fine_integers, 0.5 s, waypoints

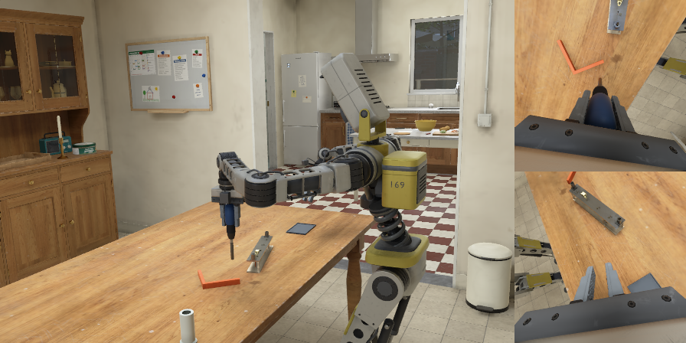R 403 -264 951, 15 55 -82, 96 -26 0, 20. L 433 292 999, 1 -1 -100, -98 -17 0, 36. Base. Camera -454 1612 1481, 50 -85 -19, -87 -50 -4
40252,-26425,95053,-21413,-16338,-6721,2000,43265,29228,99898,24031,-20139,226,3600,0,0,0

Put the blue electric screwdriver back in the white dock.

40272,-26425,95051,-21406,-16347,-6727,2000,39364,48147,101338,24053,-20145,187,2652,1,-9,-4
